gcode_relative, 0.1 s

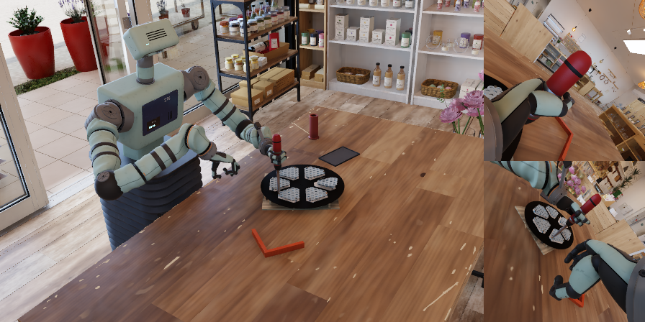R 503 -100 170, 0 0 -100, 64 77 0, 18, tips 14 18 91, 14 60 92, 5 36 62. L 601 27 192, 26 -96 -3, -96 -26 8, 0, tips 29 -53 86, 16 -30 59, 4 -30 58. Base. Camera 1436 -1172 1007, -55 68 -48, 80 59 -7

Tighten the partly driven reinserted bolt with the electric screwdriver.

T1 G91 G1 X0.0 Y0.0 Z0.0 A0.0 B0.0 C0.0 S18.2
